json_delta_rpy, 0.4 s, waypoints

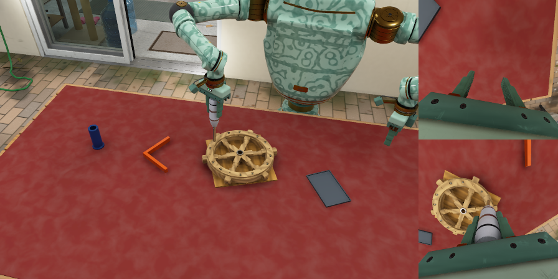R 484 -253 190, 1 0 -100, -34 -94 -1, 37. L 310 363 131, 0 0 -100, -95 30 0, 60. Base. Camera 1419 131 985, -67 -29 -68, -39 92 -1

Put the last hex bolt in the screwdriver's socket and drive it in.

{"right": {"position": {"x": -0.5, "y": -0.4, "z": -3.5}, "rotation": {"roll": 0.0, "pitch": 0.0, "yaw": -0.1}, "grip": 0.25}, "left": {"position": {"x": 0.3, "y": -0.3, "z": 0.0}}}
